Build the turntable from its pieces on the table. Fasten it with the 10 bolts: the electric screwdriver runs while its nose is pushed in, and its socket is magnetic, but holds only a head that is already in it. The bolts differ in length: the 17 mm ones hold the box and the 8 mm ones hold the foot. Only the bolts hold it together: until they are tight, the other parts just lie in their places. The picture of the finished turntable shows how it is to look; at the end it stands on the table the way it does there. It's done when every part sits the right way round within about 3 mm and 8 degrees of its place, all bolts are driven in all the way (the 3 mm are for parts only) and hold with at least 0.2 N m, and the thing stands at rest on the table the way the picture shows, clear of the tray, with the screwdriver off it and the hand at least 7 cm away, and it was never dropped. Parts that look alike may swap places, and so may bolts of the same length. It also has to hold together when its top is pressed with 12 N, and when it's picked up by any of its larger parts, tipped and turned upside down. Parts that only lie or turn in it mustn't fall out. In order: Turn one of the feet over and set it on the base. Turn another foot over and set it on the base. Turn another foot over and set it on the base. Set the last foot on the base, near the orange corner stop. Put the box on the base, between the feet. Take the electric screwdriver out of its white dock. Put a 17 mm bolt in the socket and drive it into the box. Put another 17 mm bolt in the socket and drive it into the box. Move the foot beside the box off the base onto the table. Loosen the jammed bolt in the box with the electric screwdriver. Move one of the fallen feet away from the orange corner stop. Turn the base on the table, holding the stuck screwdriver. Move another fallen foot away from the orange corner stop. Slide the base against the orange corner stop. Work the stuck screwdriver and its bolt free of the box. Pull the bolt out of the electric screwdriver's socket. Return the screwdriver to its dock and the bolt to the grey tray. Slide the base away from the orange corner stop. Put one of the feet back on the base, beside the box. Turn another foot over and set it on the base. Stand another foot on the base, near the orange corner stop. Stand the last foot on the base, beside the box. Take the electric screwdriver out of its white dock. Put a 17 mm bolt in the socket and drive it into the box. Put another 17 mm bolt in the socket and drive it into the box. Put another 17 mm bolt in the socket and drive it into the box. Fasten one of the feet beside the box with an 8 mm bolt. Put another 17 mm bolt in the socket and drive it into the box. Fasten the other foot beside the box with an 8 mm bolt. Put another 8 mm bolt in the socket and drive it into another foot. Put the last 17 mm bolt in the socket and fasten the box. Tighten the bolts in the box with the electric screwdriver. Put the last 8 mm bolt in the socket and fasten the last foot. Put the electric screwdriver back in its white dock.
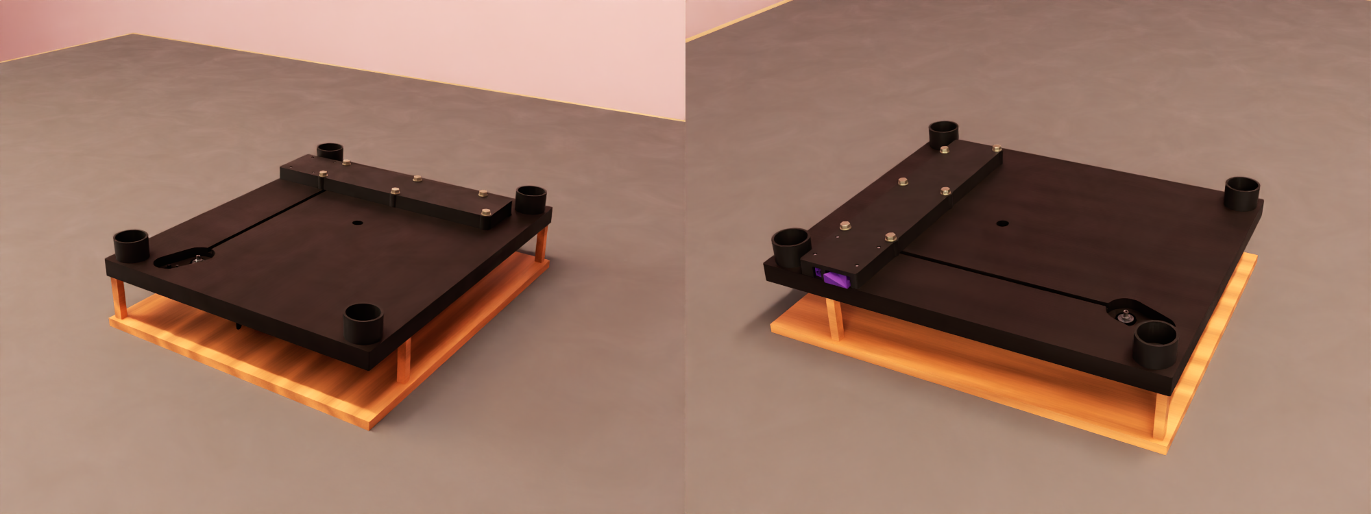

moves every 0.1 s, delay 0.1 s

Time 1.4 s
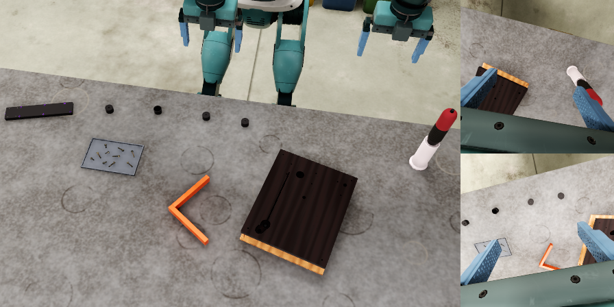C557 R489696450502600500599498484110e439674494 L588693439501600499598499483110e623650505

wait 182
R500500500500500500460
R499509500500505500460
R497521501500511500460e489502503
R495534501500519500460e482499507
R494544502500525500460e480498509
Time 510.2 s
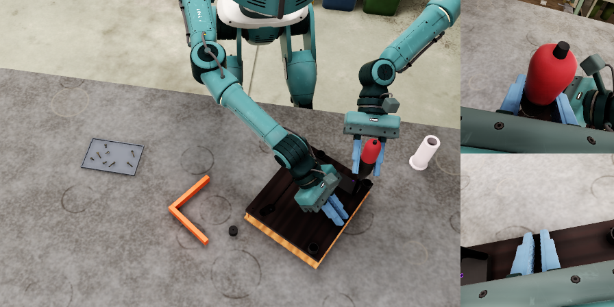C557 R568753367559565452438497421011e488709449 L576719375487553416401503517034e633675475

hold
hold
hold
hold
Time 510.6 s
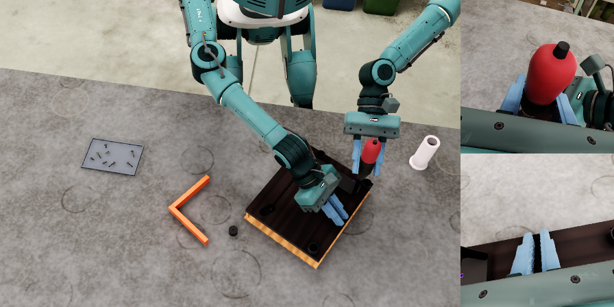C557 R568753367559565452438497421011e488709449 L576719375487553416401503517034e633675475

hold
hold
hold
hold
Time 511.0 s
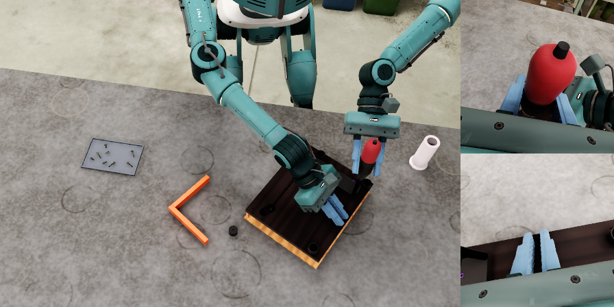C557 R568753367559565452438497421011e488709449 L576719375487553416401503517034e633675475

hold
hold
hold
hold
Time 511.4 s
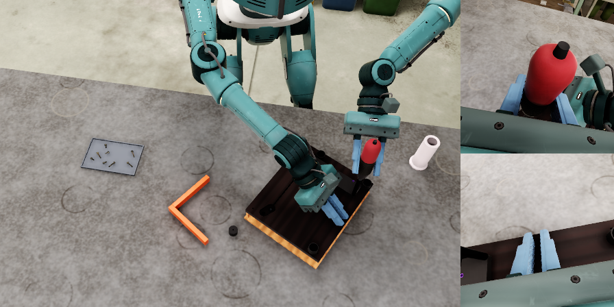C557 R568753367559565452438497421011e488709449 L576719375487553416401503517034e633675475

hold
hold
hold
hold
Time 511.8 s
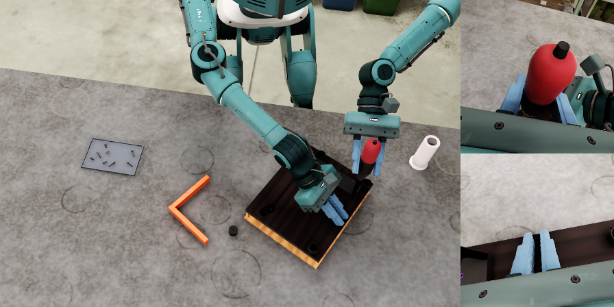C557 R568753367559565452438497421011e488709449 L576719375487552416401503517034e633675475

hold
hold
hold
hold
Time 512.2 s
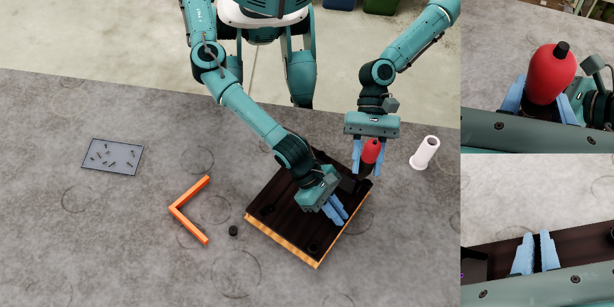C557 R568753367559565452438497421011e488709449 L576719375487552416401503517034e633675475

hold
hold
hold
hold
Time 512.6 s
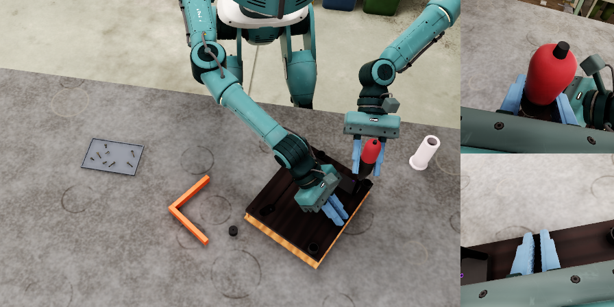C557 R568753367559565452438497421011e489709449 L576719375487552416401503517034e633675475

hold
hold
hold
hold
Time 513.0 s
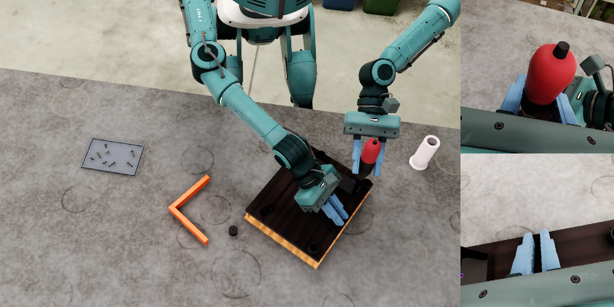C557 R568753367559565452438497421011e488709449 L576719375487552416401503517034e633675475

hold
hold
hold
hold
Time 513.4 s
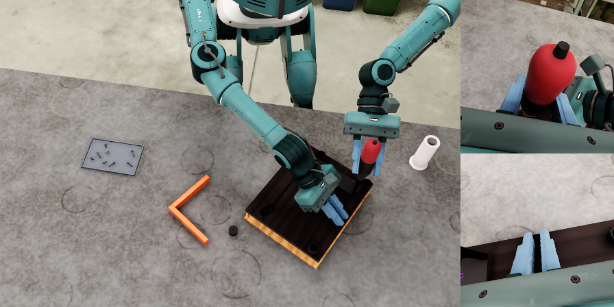C557 R568753367559565452438497421011e488709449 L576719375487553416401503517034e633675475

hold
hold
hold
hold
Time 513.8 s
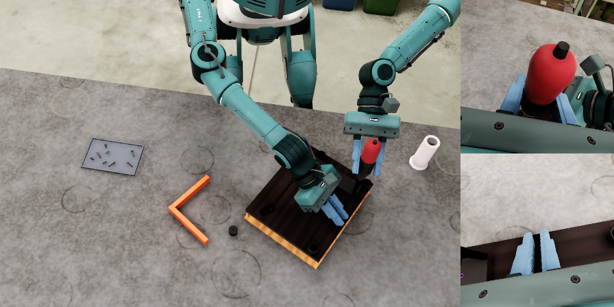C557 R568753367559565452438497421011e488709449 L576719375487553416401503517034e633675475

hold
hold
hold
hold
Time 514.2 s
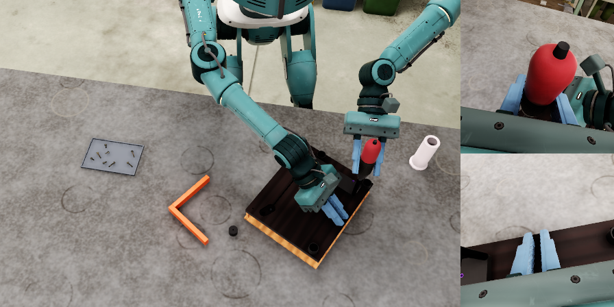C557 R568753367559565452438497421011e488709449 L576719375487552416401503517034e633675475

hold
hold
hold
hold
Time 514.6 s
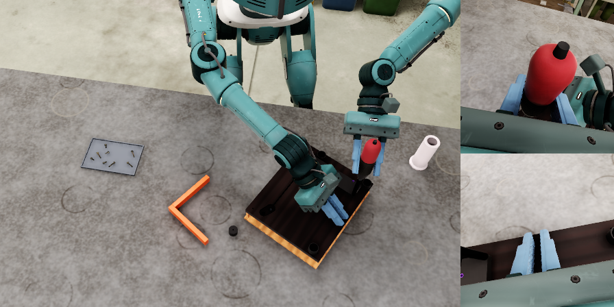C557 R568753367559565452438497421011e488709449 L576719375487552416401503517034e633675475

hold
hold
hold
hold
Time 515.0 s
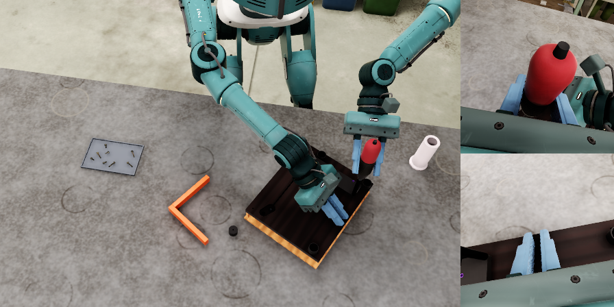C557 R568753367559565452438497421011e488709449 L576719375487552416401503517034e633675475

hold
hold
hold
hold
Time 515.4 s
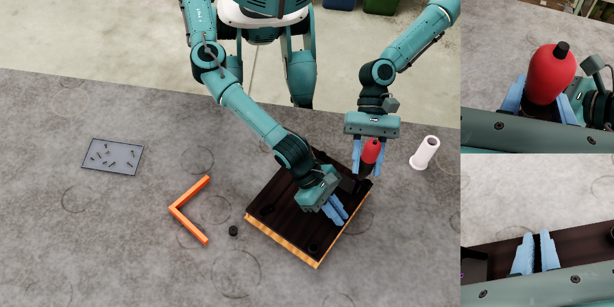C557 R568753367559565452438497421011e488709449 L576719375487552416401503517034e633675475

hold
hold
hold
hold
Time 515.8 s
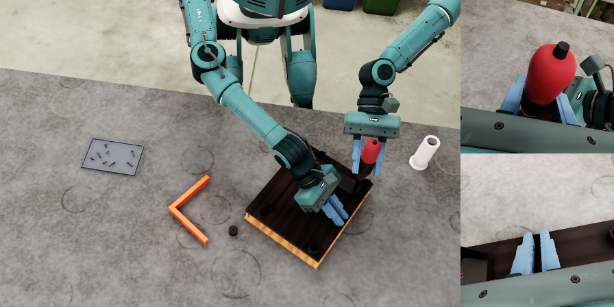C557 R568753367559565452438497421011e488709449 L576719375487552416401503517034e633675475

hold
hold
hold
hold
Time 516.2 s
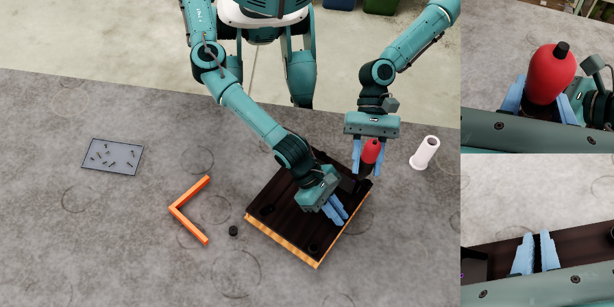C557 R568753367559565452438497421011e488709449 L576719375487552416401503517034e633675475

hold
hold
hold
hold
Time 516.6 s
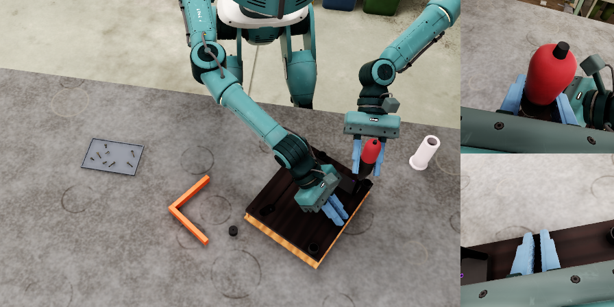C557 R568753367559565452438497421011e488709449 L576719375487552416401503517034e633675475

hold
hold
hold
hold
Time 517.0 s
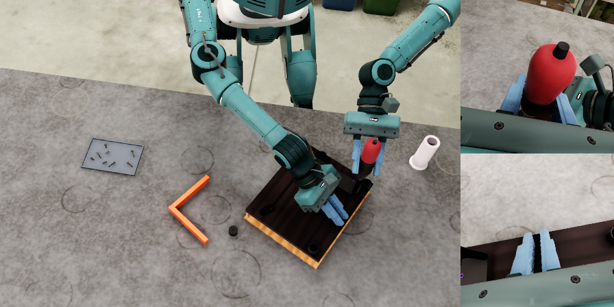C557 R568753367559565452438497421011e488709449 L576719375487552416401503517034e633675475

hold
hold
hold
hold
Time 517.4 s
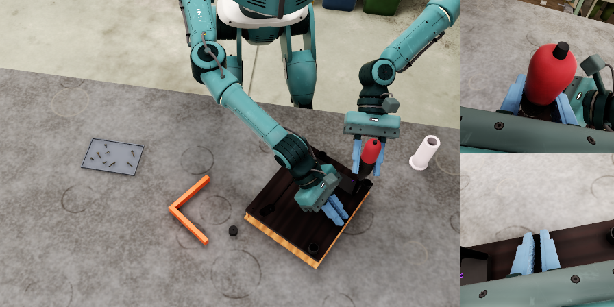C557 R568753367559565452438497421011e488709449 L576719375487553416401502517034e633675475

hold
hold
hold
hold
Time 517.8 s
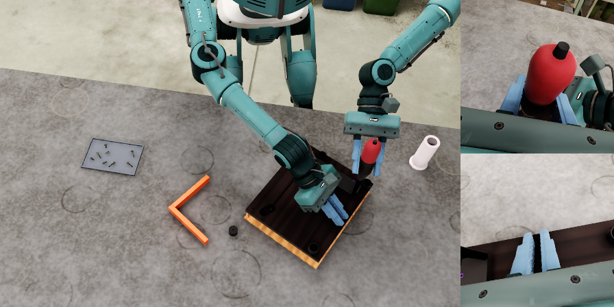C557 R568753367559565452438497421011e488709449 L576719375487552416401503517034e633675475

hold
hold
hold
hold
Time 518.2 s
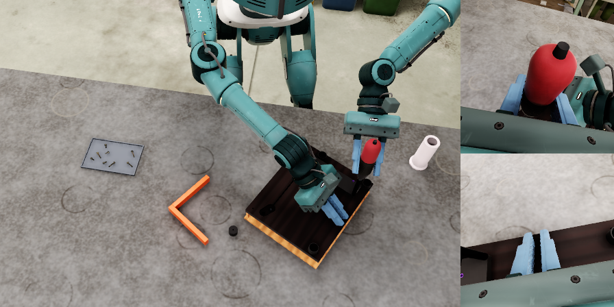C557 R568753367559565452438497421011e488709449 L576719375487553416401503517034e633675475

hold
hold
hold
hold
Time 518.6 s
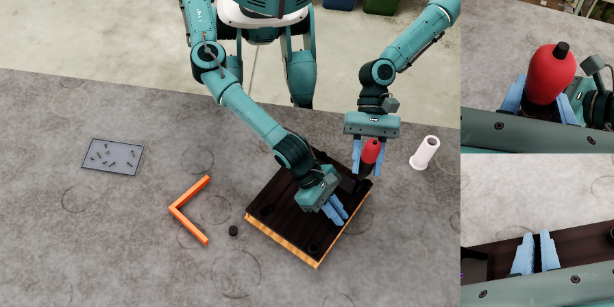C557 R568753367559565452438497421011e488709449 L576719375487553416401503517034e633675475

hold
hold
hold
hold
